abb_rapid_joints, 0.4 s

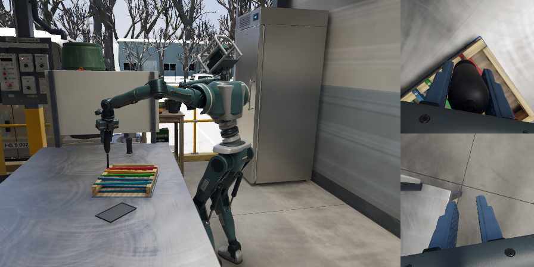R joints 109 33 -117 73 -88 66 53, 638 -248 1042, 36 -10 -93, -22 -97 1, 24. L joints 8 105 -29 82 -64 59 -28, 378 617 985, 24 -4 -97, -17 -99 -1, 36. Torso joints 427. Base. Camera -985 1532 1387, 60 -77 -22, -79 -61 1
T_ROB_R: MoveAbsJ [109.1,32.6,-117.0,73.3,-87.9,66.1,53.3], vmax, fine, tool0;
T_ROB_R: g_MoveTo 24.1;
T_ROB_L: MoveAbsJ [7.6,105.1,-29.3,82.5,-64.5,58.8,-28.3], vmax, fine, tool0;
T_ROB_L: g_MoveTo 35.6;
Set_torso [426.6];
Set_base [0.0,0.0,0.0];

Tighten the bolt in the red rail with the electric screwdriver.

T_ROB_R: MoveAbsJ [109.1,32.4,-117.0,73.1,-87.8,66.2,53.3], vmax, fine, tool0;
T_ROB_L: MoveAbsJ [7.0,104.2,-29.1,82.1,-65.1,58.7,-28.3], vmax, fine, tool0;
T_ROB_L: g_MoveTo 1.5;
